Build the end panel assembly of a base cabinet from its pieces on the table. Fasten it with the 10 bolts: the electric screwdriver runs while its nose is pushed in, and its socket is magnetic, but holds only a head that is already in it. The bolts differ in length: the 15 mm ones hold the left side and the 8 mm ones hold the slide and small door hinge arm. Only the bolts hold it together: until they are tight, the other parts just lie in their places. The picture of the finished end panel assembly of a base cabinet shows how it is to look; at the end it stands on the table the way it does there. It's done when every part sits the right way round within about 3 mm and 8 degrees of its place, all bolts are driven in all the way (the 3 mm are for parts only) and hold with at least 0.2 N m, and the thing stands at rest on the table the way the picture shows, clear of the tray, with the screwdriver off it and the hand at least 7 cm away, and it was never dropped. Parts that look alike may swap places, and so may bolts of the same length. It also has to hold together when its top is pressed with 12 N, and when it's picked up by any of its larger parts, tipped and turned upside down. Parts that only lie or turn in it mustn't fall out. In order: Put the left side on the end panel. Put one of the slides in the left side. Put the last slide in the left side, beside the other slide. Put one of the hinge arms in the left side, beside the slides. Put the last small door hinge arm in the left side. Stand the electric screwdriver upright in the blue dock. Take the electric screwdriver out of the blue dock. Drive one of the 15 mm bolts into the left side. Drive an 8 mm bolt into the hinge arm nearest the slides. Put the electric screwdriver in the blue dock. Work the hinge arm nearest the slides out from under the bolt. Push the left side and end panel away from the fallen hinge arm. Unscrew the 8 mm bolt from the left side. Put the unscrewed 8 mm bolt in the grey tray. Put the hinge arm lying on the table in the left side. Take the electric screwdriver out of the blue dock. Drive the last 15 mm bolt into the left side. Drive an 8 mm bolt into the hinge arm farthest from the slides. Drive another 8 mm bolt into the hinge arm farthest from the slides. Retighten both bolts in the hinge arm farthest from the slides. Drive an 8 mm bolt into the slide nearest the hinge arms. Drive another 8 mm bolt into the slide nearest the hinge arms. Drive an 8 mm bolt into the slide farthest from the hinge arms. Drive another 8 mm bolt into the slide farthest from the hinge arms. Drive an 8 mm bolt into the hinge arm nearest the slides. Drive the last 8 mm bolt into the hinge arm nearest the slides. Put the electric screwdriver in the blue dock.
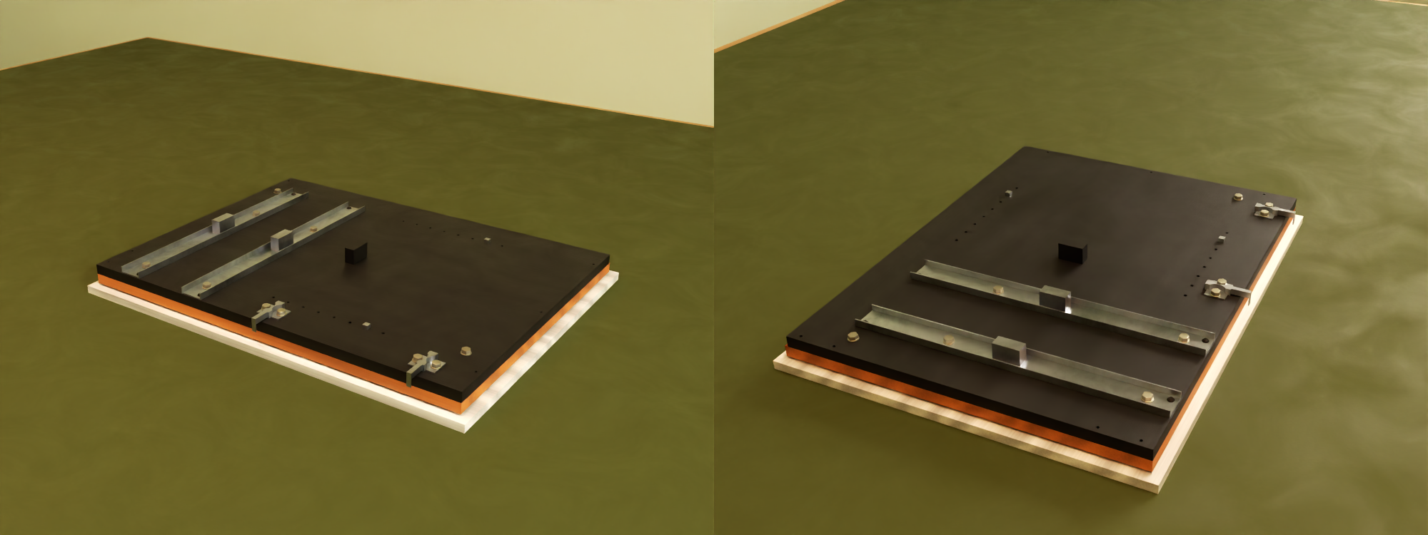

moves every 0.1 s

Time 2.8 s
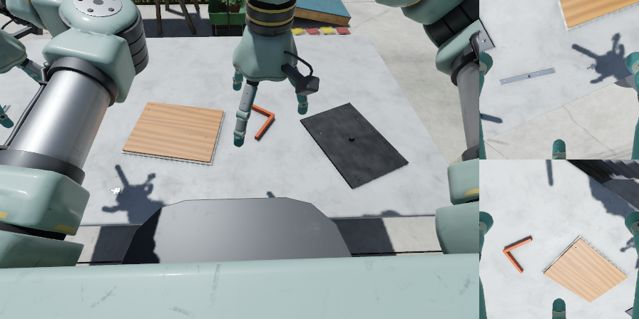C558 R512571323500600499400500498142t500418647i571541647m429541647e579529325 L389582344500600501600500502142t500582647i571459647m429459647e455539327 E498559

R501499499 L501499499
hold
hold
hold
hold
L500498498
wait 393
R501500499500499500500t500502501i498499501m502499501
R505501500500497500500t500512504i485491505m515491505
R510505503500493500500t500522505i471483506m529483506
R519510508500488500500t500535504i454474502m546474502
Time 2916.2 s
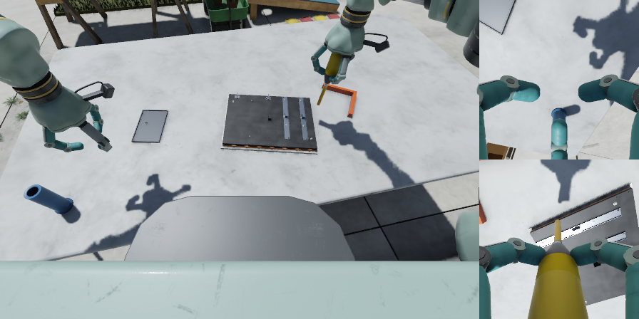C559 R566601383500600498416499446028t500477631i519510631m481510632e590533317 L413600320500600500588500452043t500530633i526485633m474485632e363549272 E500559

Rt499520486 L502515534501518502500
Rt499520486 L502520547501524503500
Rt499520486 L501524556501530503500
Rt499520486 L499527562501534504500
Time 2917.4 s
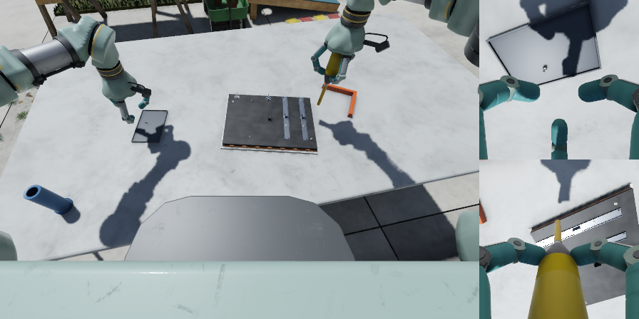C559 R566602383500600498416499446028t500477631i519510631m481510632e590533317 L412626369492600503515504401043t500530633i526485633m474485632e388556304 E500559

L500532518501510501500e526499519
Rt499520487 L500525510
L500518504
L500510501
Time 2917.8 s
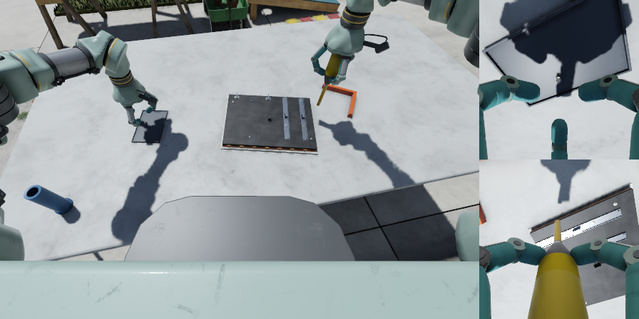C559 R566602383500600498416499446028t500477631i519510632m481510632e590533317 L412636374492600504507504400043t500530633i526485633m474485632e393556308 E500559

Rt499520486i479489485m525481474
hold
hold
Rm524481475
hold
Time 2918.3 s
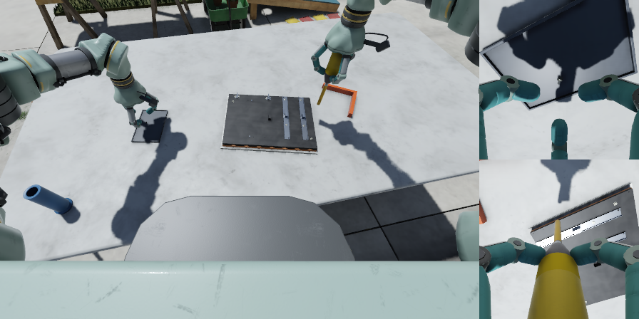C559 R566601383500600498416499446028t500477631i519510632m481510632e590532317 L412637375492600504507505400043t500530633i526485633m474485632e394556308 E500559

hold
Rm525481474
hold
hold
Rm524481475
hold
hold
Rm524481474
hold
hold
Rm524481475
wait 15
L501498498500497500500t500498500i496502500m504502500
L502499498500493499500
L503500498501484498500t500493500i495502500m504502500
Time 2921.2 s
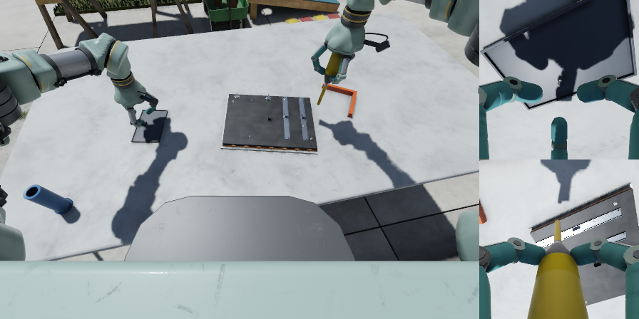C559 R566601383500600498416499446028t500477631i519510632m481510632e590533317 L412637374492600504509505400039t500529633i524486633m476487632e394556308 E500559

L503502497501473496500i495502500m504502500
L504503497501463495500t500488500i491505500m509505500
L504504496500456494500t500500499i497502498m503502499
L504504496500455494500t500494496i490506493m510506494
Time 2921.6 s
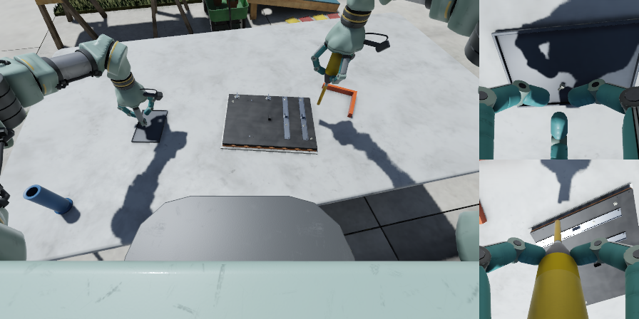C559 R566601383500600498416499446028t500477631i519510632m481510632e590533317 L414638374496600502546504411023t500520632i516490632m483490632e394558308 E500559

L504505495499456495500t500488491i481511485m519511485
L503505496499462496500t500479486i475515478m525514477
L502505497499472497500t500483490i481512484m520511484
L502504498500483498500t500488495i484508489m517508488
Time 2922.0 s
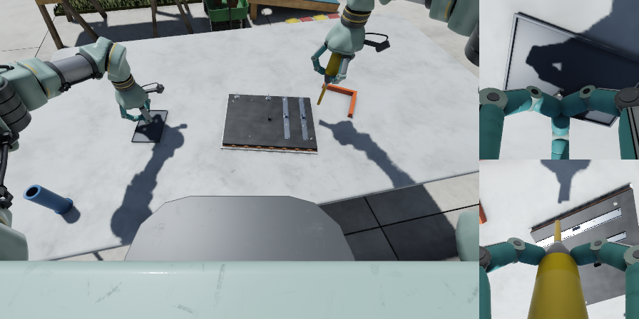C559 R566601383500600498416499446028t500477631i519510632m481510632e590533317 L414640373500600500576500435000t500509626i506497625m493498625e394561308 E500559

L501504498500491499500t500489496i484508489m516508489
Lt500490496i485508490m515507490
Lt500506505i506496505m494495505
L501499499i506496505
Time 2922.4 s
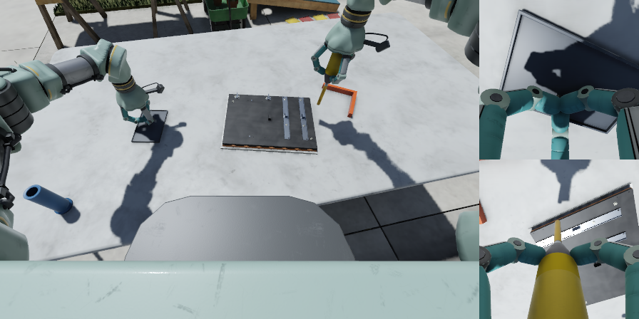C559 R566601383500600498416499446028t500477631i519510632m481510632e590533317 L415641373500600500579500439000t500508629i506497628m494498629e394562308 E500559

hold
hold
Lm499499501
hold
Ri478489485
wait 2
L500499498
L500500498
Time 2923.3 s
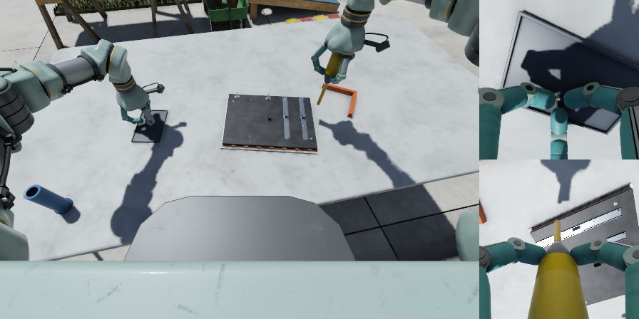C559 R566601383500600498416499446028t500477631i519510632m481510632e590533317 L415641373500600500579500439012t500514632i512494633m488493633e395562308 E500559

L499502498
L499503498
L500503498
hold
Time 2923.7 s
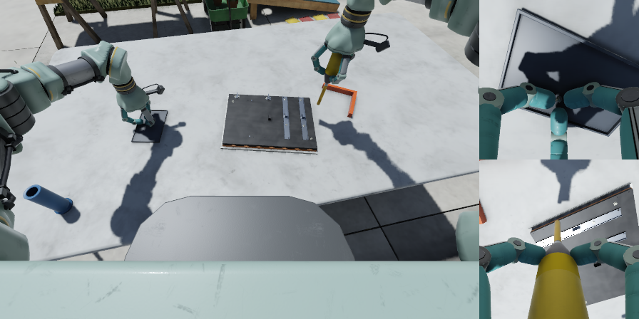C559 R566601383500600498416499446028t500477631i519510632m481510632e590533317 L414643373500600500579500439012t500514632i512494633m488493633e395562308 E500559

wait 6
Ri478489484
hold
Lt500495500i496502500m504503500
hold
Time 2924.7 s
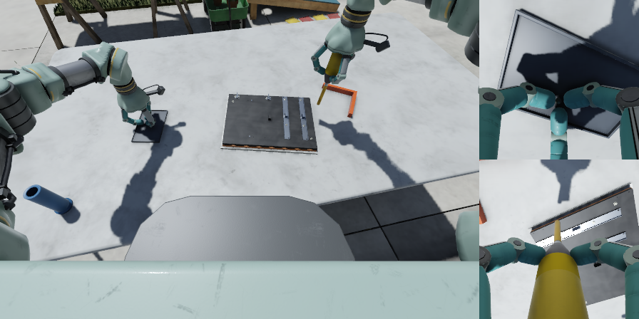C559 R566601383500600498416499446028t500477631i519510632m481510632e590533317 L415643373500600500579500439011t500514632i512494633m488493633e395563308 E500559

Lt500495500i495502500m504503500
Lt500495500i495503500m505502500
Lt500496500i495503500m505502500
Lt500495500m505502500
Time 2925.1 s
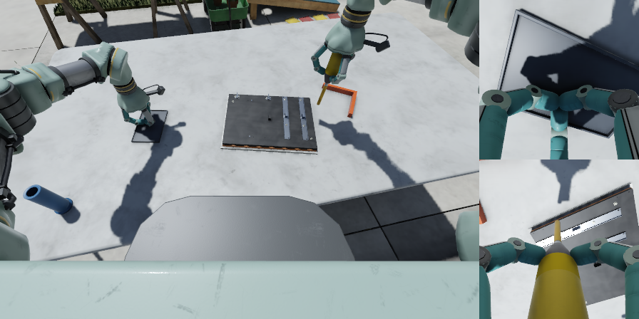C559 R566601383500600498416499446028t500477631i519510632m481510632e590533317 L415643373500600500579500439000t500508633i507496634m493496634e395563308 E500559

Rm524481476 Lt500498498i496502497m504502497
hold
hold
hold
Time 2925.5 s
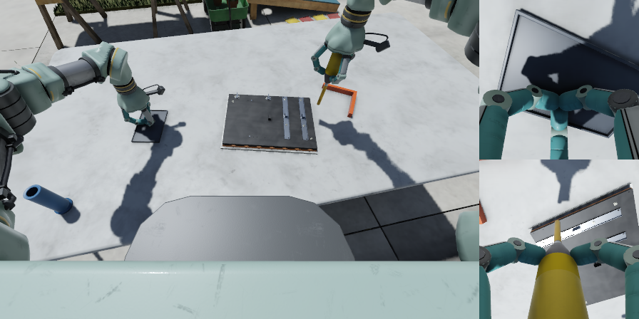C559 R566601383500600498416499446028t500477631i519510632m481510632e590533317 L415643373500600500579500439000t500508633i506496634m493496634e395563308 E500559

Li497502497
hold
hold
Li496502497
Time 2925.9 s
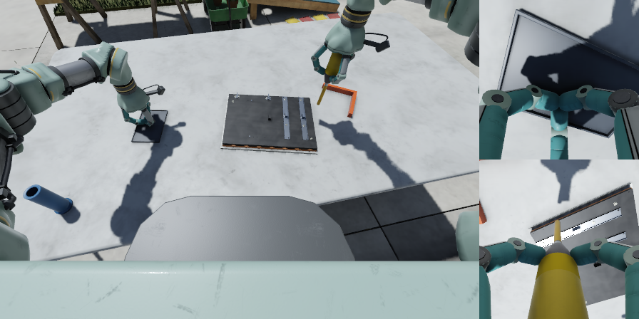C559 R566601383500600498416499446028t500477631i519510632m481510632e590533317 L415643373500600500579500439000t500508633i507496633m493496633e395563308 E500559

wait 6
L500498499
L500498501
L501498503
L501498505
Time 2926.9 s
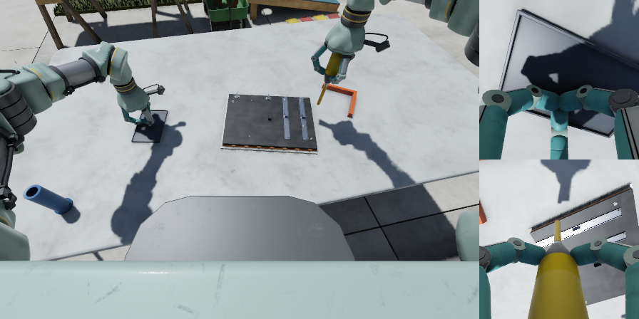C559 R566601383500600498416499446028t500477631i519510632m481510632e590533317 L415643374500600500579500439000t500508633i507496633m493496633e395563308 E500559

L501498506
L501498506
L501499506
L501499504
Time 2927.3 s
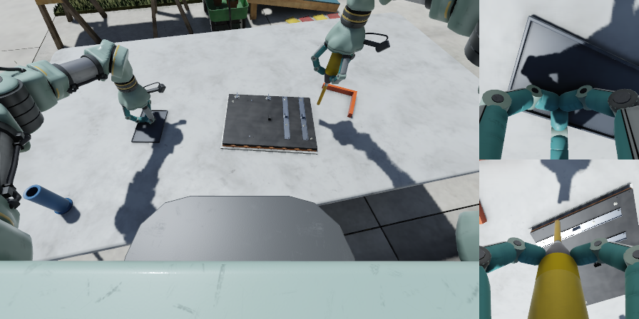C559 R566601383500600498416499446028t500477631i519510632m481510632e590533317 L415643376500600500579500439000t500508632i507496633m493496633e398563310 E500559

L501499503
hold
hold
hold
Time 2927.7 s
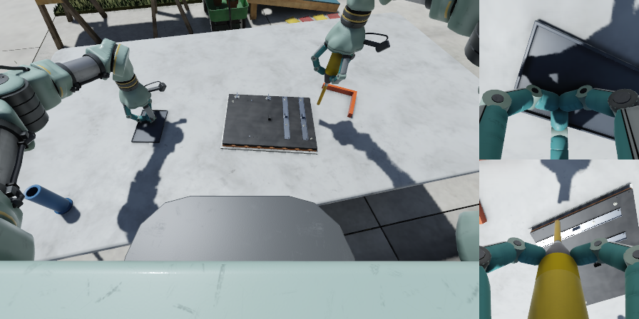C559 R566601383500600498416499446028t500477631i519510632m481510632e590533317 L415643377500600500579500439000t500508632i507496633m493496633e399563310 E500559

L500499498
hold
hold
hold
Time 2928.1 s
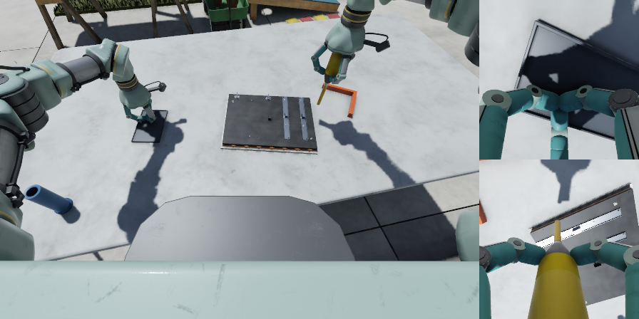C559 R566601383500600498416499446028t500477631i519510632m481510632e590533317 L415643377500600500579500439000t500508632i507496633m493496633e399563310 E500559

hold
hold
hold
hold
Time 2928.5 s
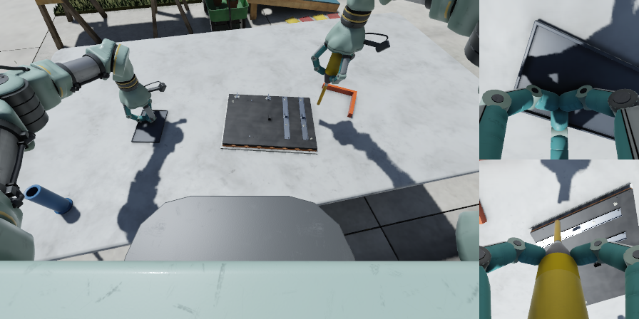C559 R566601383500600498416499446028t500477631i519510632m481510632e590533317 L415643377500600500579500439000t500508632i507496633m493496633e399563310 E500559

hold
hold
hold
hold
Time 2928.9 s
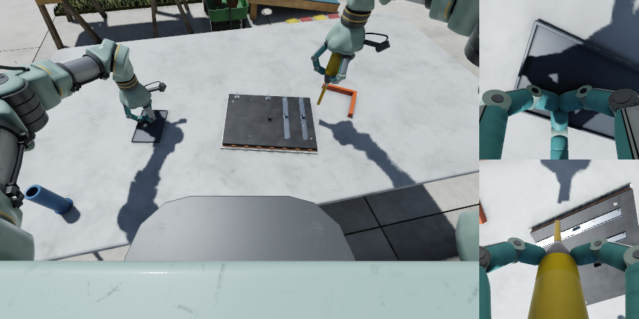C559 R566601383500600498416499446028t500477631i519510632m481510632e590533317 L415643377500600500579500439000t500508632i507496633m493496633e399563310 E500559

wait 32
Ri478488483
hold
hold
hold
hold
Li497502498m503501498
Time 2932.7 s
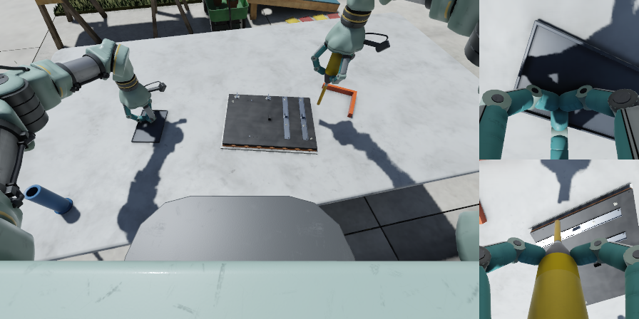C559 R566601383500600498416499446028t500477631i519510632m481510632e590533317 L415643377500600500579500439000t500508632i507496633m493496633e399563310 E500559

Lt500499500i499501499m501500499
Lt500503500i502499500m498499500
Lt500506500i506497500m495497500
hold
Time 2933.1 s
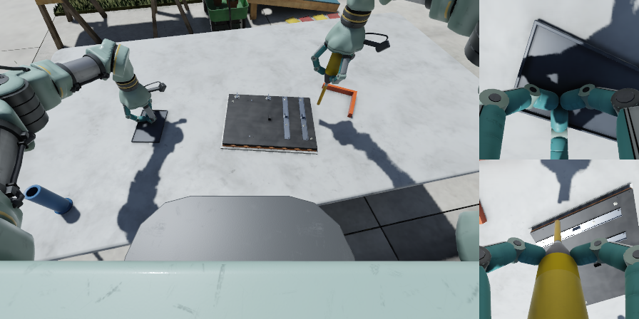C559 R566601383500600498416499446028t500477631i519510632m481510632e590533317 L415643377500600500579500439003t500510633i508495633m491495633e399563310 E500559

hold
hold
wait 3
L500496499t500502500i501499499m498499499
L500493499t500504500i503498499m496498499
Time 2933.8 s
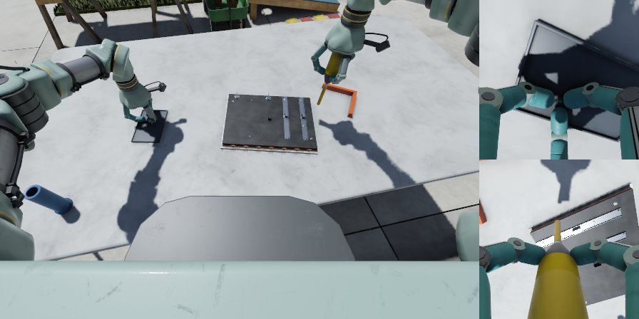C559 R566601383500600498416499446028t500477631i519510632m481510632e590532317 L415643377500600500579500439013t500515632i513493633m487493632e399563310 E500559

L501489499t500502500i502499500m498499500
L501485499500495500500t500504500i503498500m497498500
L500482499500488500500
L500483499500474500500t500503500i503498500m497498500
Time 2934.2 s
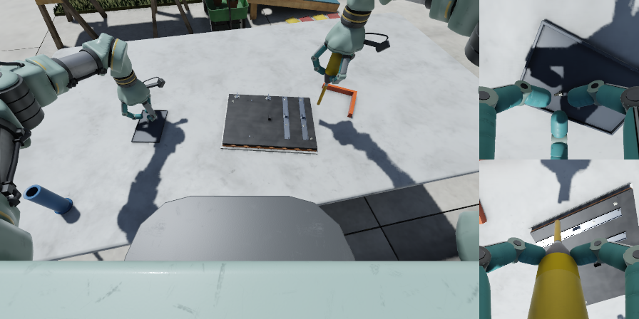C559 R566601383500600498416499446028t500477631i519510632m481510632e590532317 L415639377500600500583500444020t500519633i516491632m484491632e398561310 E500559

L500486498500461500500
L500491498500447500500t500502500i502499500
L500494499500437500500t500502500i502499500m498499500
L499496499500430500500
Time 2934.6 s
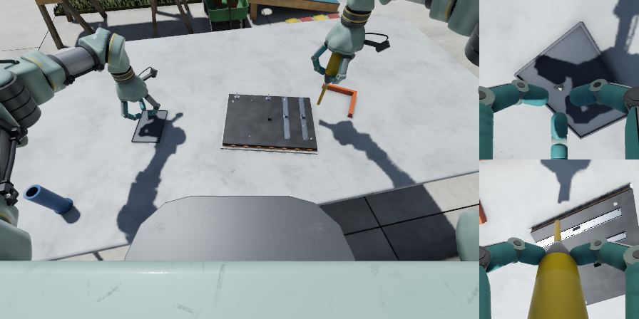C559 R566601383500600498416499446028t500477631i519510632m481510632e590533317 L415637377500600500599500485025t500521632i518490633m482490632e398560310 E500559

L499498499500427500500t500502500i502499500m498499500
L499499499500426500500
L499499498500425500500t500502500i502499500m498499500
L500498499501425500500
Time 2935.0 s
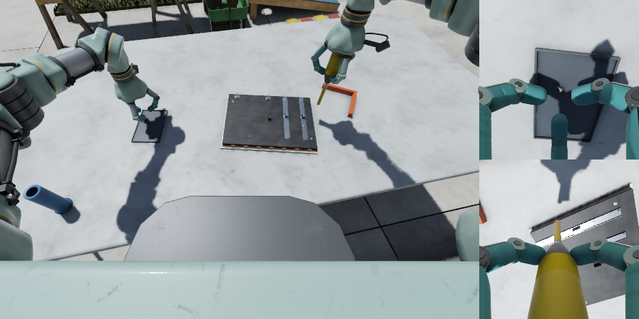C559 R566601383500600498416499446028t500477631i519510632m481510632e590533317 L414636377500600500576500565029t500523632i520489633m480489632e398562310 E500559

L500498499501425500500t500502500i502499500m498499500
L500499499500425500500m499499500e506512501
L499499499500425500500t500502500m499499500
L499499499500425500500m499499500
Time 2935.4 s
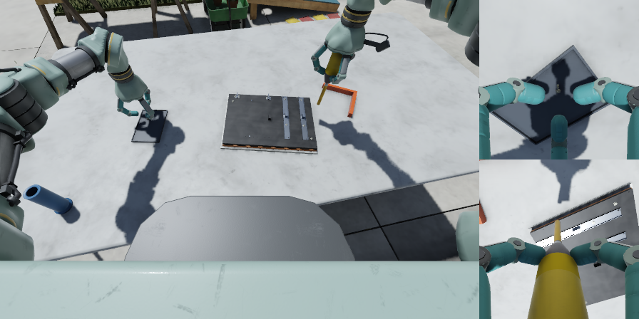C559 R566601383500600498416499446028t500477631i519510632m481510632e590532317 L414636377500600500517500598033t500524632i521488633m479488633e398564309 E500559

L499499499500425500500t500502500i502499500m498499500
L499499498500425500500
L499498499500425500500t500502500i502499500m498499500
L499498499500426500500
